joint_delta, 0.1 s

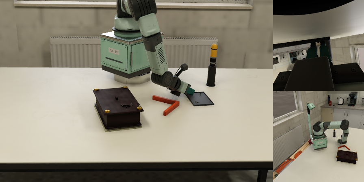R joints 40 74 18 115 62 41 2, 355 22 21, 10 86 -50, -99 12 0, 11. Camera 1315 -1418 710, -62 69 -38, 74 68 2

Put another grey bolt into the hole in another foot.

R501500499500499501500489
